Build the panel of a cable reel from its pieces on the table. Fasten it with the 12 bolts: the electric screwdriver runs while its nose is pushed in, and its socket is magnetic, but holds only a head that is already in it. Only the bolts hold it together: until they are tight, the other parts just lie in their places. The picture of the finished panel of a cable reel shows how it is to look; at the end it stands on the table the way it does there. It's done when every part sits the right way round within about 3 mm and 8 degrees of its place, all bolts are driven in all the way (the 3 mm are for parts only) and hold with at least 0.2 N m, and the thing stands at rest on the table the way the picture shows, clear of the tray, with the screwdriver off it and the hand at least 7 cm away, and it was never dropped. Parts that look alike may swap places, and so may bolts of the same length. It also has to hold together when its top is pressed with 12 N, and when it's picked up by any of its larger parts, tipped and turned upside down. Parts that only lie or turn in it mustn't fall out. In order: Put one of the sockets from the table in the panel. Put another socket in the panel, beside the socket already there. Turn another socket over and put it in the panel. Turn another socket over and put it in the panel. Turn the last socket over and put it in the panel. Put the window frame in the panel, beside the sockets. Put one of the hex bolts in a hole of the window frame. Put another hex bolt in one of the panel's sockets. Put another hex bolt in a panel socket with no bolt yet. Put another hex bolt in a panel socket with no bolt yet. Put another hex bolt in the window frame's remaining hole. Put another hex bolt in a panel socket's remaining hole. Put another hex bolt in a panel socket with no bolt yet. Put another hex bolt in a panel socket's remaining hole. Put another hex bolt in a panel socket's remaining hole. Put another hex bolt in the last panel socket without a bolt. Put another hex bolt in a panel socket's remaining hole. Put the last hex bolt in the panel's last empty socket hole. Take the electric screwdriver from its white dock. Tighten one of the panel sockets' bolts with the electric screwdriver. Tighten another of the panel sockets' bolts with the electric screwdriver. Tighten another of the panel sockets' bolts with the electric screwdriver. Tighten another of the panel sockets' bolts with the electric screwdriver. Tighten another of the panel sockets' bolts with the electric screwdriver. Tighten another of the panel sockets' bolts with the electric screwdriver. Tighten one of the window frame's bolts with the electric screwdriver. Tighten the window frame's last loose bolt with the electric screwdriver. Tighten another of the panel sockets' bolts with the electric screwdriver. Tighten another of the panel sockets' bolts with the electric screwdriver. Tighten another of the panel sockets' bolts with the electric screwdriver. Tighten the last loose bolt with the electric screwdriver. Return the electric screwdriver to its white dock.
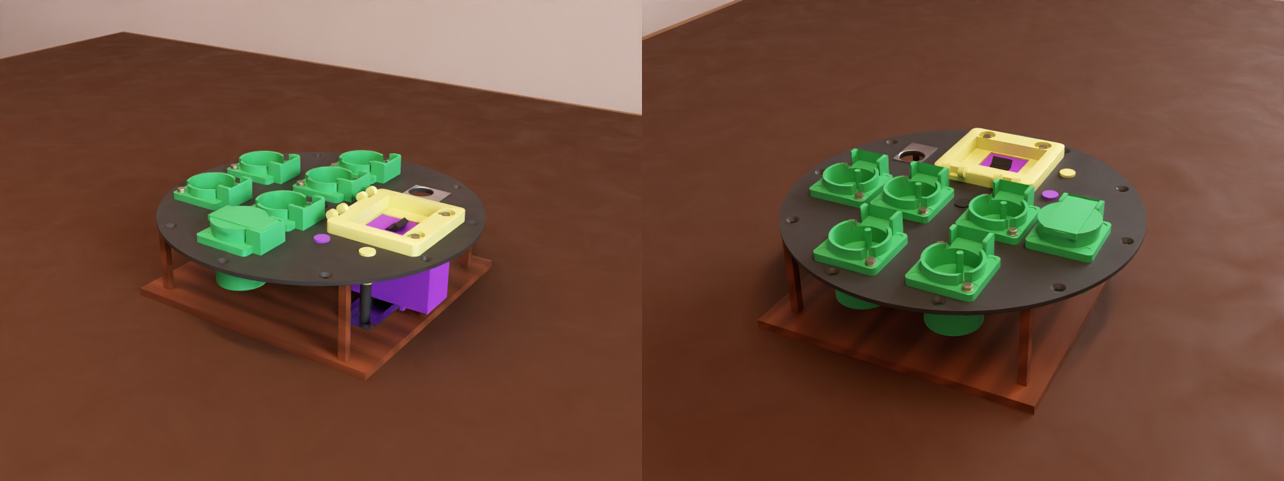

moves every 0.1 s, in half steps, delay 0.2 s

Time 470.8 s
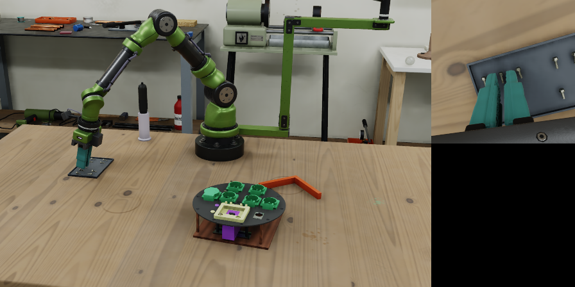C521 R394671644477597507529500596010e459562664

R481504507500498500500e492508493
R484506503
R489508501
R496510501
R497508501
